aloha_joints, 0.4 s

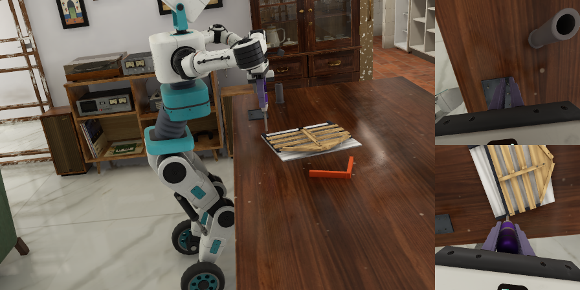R joints 107 60 -97 132 -78 90 99, 329 -222 166, 0 0 -100, -46 -89 0, 35. L joints 93 40 -109 104 -91 73 -40, 444 182 33, -1 1 -100, 97 -23 -1, 12. Torso joints 307. Base. Camera -128 -1794 663, 14 92 -37, 97 -20 -13
[1.631, 0.703, -1.905, 1.812, -1.596, 1.280, -0.701, 0.09, 1.868, 1.048, -1.689, 2.307, -1.368, 1.574, 1.733, 0.28, 0.307, 0.000, 0.000, 0.000]

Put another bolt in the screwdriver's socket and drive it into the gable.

[1.631, 0.703, -1.905, 1.813, -1.597, 1.280, -0.701, 0.09, 1.855, 1.058, -1.697, 2.300, -1.387, 1.569, 1.716, 0.00, 0.307, 0.000, 0.000, 0.000]
